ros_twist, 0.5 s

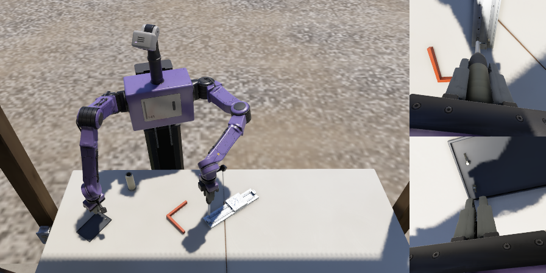R 421 -416 42, -16 -13 -98, 64 -77 0, 8. L 591 126 196, 0 0 -100, 96 27 0, 29. Base. Camera 1498 -99 1486, -70 16 -70, 24 97 -2

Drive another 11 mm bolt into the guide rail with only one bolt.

right_twist: {linear: {x: 0.000, y: 0.000, z: 0.000}, angular: {x: 0.00, y: 0.00, z: 0.00}}
right_gripper: {position: 0.009}
left_twist: {linear: {x: -0.002, y: 0.002, z: -0.029}, angular: {x: 0.00, y: 0.00, z: 0.00}}
left_gripper: {position: 0.000}
cmd_vel: {linear: {x: 0.000, y: 0.000}, angular: {z: 0.000}}
